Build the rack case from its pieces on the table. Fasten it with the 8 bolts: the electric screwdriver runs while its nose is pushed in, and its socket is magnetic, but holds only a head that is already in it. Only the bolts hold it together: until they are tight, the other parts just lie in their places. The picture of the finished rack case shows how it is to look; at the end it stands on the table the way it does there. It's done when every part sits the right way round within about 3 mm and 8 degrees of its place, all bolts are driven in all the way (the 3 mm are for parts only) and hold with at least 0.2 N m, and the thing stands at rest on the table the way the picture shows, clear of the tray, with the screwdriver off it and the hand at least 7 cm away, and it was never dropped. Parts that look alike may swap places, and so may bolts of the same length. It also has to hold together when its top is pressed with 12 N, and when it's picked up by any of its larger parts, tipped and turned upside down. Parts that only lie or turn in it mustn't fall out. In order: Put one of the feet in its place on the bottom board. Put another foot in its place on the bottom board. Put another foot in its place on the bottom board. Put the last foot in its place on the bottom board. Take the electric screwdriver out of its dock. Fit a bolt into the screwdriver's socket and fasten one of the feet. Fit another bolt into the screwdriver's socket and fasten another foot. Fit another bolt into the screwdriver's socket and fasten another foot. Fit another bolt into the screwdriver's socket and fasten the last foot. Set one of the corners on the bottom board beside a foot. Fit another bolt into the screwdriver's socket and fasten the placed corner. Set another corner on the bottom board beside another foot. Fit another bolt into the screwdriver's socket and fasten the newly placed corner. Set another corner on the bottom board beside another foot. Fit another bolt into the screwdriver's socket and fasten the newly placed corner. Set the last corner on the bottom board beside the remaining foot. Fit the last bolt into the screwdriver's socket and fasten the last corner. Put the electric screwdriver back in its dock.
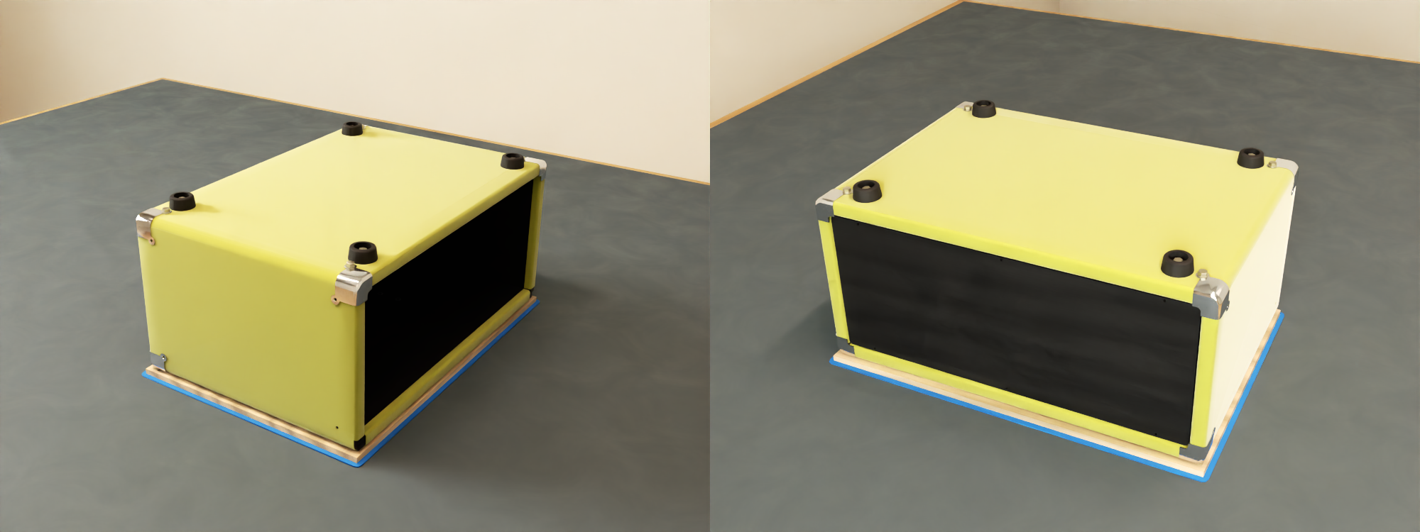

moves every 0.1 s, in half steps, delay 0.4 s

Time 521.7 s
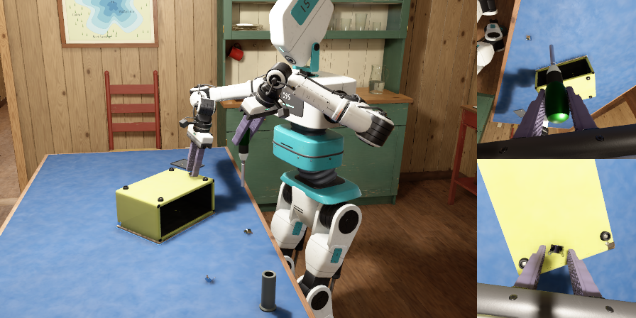C520 R458674687475597503453485587041e462615760 L501621616463584540427500432038e593596570

R500500500500500500495
hold
hold
R500500500500500500495
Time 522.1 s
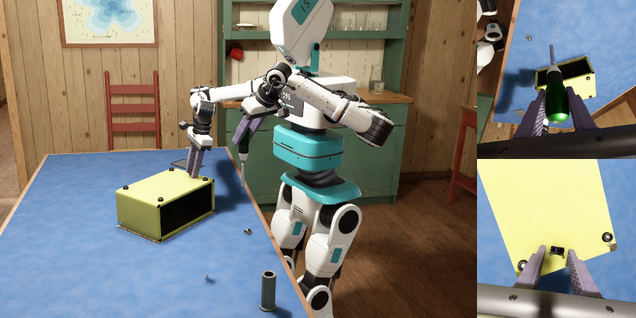C520 R458675687475597503453485587041e462615760 L501621616463584540427500432038e593596570

R500500500500500500495
R500500500500500500495
R500500500500500500495
hold
R501500502500500500495
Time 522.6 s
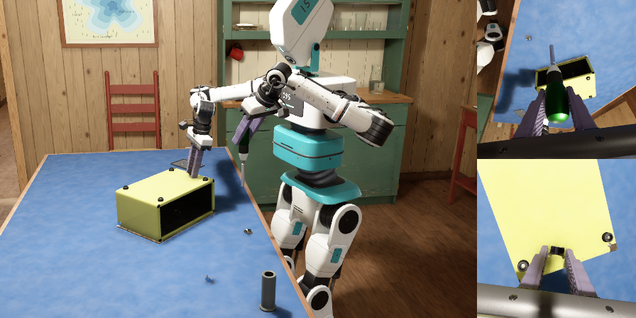C520 R458675687475597503453485587031e462615760 L501621616463584540427500432038e593596570

hold
hold
R500500500
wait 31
R500498500
hold
R500492500
R500486500
R500476500
R500466500
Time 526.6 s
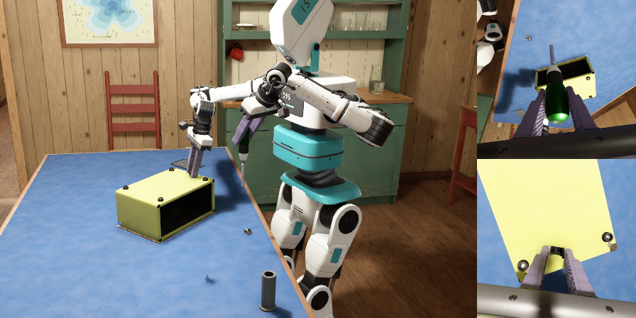C520 R458675687475597503453485587031e462615760 L501621616463584540427500432038e593596570

R500460500e497474499
R501458502
R501464502
R500474500
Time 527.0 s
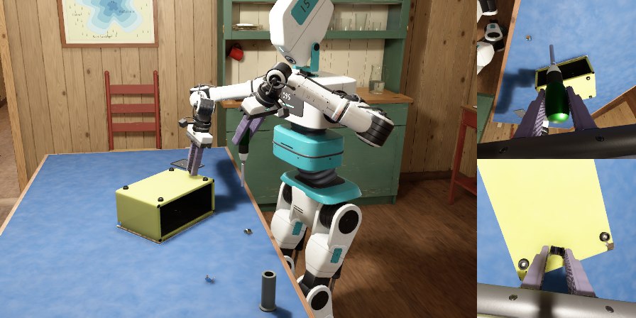C520 R458671687475597503453485587031e461613760 L501621616463584540427500432038e593596570

R499484498
R500494500
hold
hold
